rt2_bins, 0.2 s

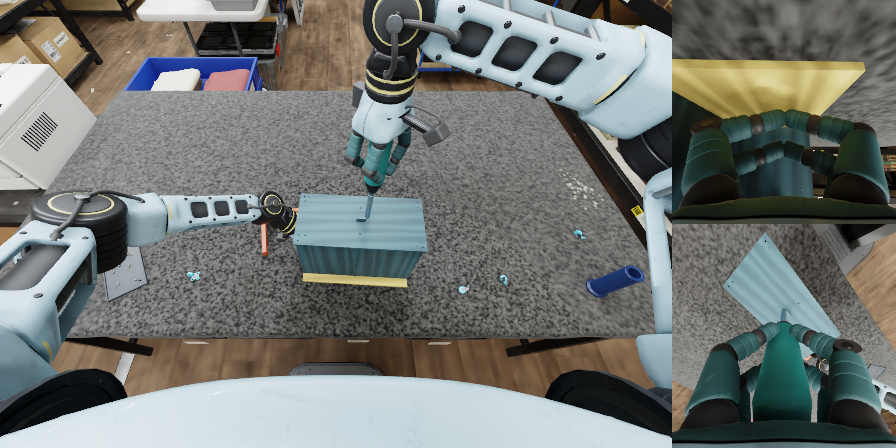R 439 -65 1109, 0 0 -100, -71 70 0, 9, tips 21 -12 129, 19 13 129, -19 8 128, -19 -9 128. L 463 13 780, -4 -67 -74, 100 -5 0, 0, tips 19 7 108, 19 -5 107, -19 -6 108, -19 6 108. Base. Head 0 58. Camera 124 0 1438, 53 0 -85, 0 -100 0

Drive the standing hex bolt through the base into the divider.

0 128 128 128 128 128 128 255 128 128 128 128 128 128 128 128 128 128 128 128 128 128 128 128 128 128 255 128 128 128 128 128 128 128 128 128 128 128 128 128 128 128 128 128
